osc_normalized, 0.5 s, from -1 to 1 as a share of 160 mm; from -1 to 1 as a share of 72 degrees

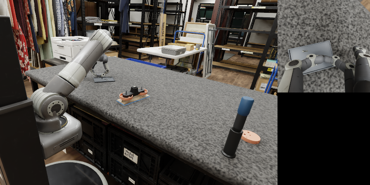R 541 242 28, -34 -23 -91, -67 74 6, 0, tips 0 -11 158, 30 99 175, 0 8 160, -30 105 170. Base. Camera -236 -680 427, 75 53 -40, 60 -80 7

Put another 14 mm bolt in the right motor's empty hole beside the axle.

[0.026, 0.022, 0.038, 0.000, 0.000, 0.000, 1.00, 0.000, 0.000, 0.000, 0.000, -0.024, 0.006, 0.000, 0.000, 0.000, 0.000, -0.042, 0.023, 0.000, 0.000, 0.000]
